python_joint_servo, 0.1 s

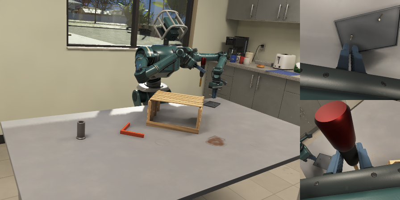R joints 70 32 -51 120 -120 68 27, 478 8 300, 54 68 -49, 78 -62 0, 29. L joints 106 69 -121 125 -95 74 55, 353 290 56, 0 1 -100, -1 -100 -1, 7. Torso joints 310. Base. Camera 1801 -1319 589, -79 54 -28, 54 84 8
right.servo_j([1.214, 0.565, -0.889, 2.101, -2.090, 1.184, 0.471])
right.gripper.move(0.029)
left.servo_j([1.847, 1.212, -2.112, 2.190, -1.656, 1.290, 0.961])
left.gripper.move(0.007)
torso.move(0.310)
base.move(0.000, 0.000, 0.000)

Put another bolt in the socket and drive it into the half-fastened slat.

right.servo_j([1.215, 0.566, -0.888, 2.102, -2.090, 1.184, 0.472])
right.gripper.move(0.000)
left.servo_j([1.837, 1.209, -2.116, 2.187, -1.665, 1.281, 0.963])
left.gripper.move(0.008)
